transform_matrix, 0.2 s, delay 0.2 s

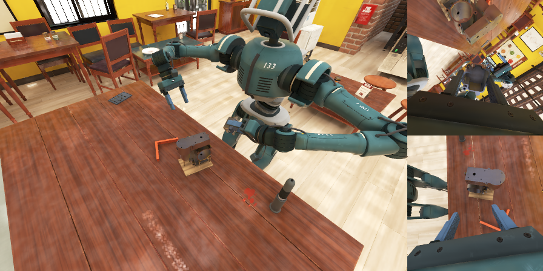R 409 -185 276, -2 51 -86, 99 11 5, 74. L 347 100 286, -1 -94 -35, 58 -29 76, 52. Base. Camera 802 423 766, -48 -53 -70, -75 67 1
right matrix: -0.118 0.993 -0.016 0.409 0.854 0.110 0.509 -0.185 0.507 0.046 -0.861 0.276; gripper: 0.074
left matrix: 0.813 0.582 -0.008 0.347 0.199 -0.291 -0.936 0.100 -0.547 0.760 -0.352 0.286; gripper: 0.052
base: 0.000 0.000 0.000

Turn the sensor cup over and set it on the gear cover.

right matrix: 0.425 0.905 -0.021 0.380 0.644 -0.286 0.710 -0.116 0.636 -0.315 -0.704 0.275
left matrix: 0.671 0.741 -0.015 0.346 -0.121 0.089 -0.989 0.032 -0.732 0.665 0.149 0.285; gripper: 0.042
